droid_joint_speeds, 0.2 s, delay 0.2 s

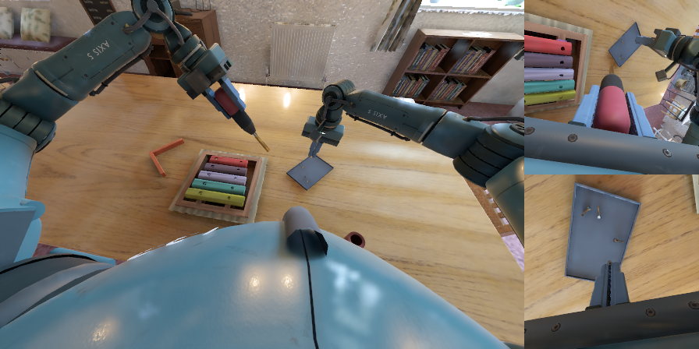R joints 80 20 -89 70 -95 81 -119, 550 -83 61, 0 8 -100, 20 98 7, 2. L joints 79 51 -62 99 -71 84 -131, 470 149 252, 0 -57 -82, 0 -82 57, 35. Torso joints 337. Base. Camera 103 13 497, 59 11 -80, 18 -98 0

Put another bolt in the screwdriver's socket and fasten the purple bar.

[-0.22, 0.44, 0.29, 0.55, 0.23, -0.38, 1.18, 1.00, 0.26, -0.05, -0.25, 0.00, 0.10, -0.10, 0.09, 1.00, -0.028, 0.000, 0.000, 0.00]
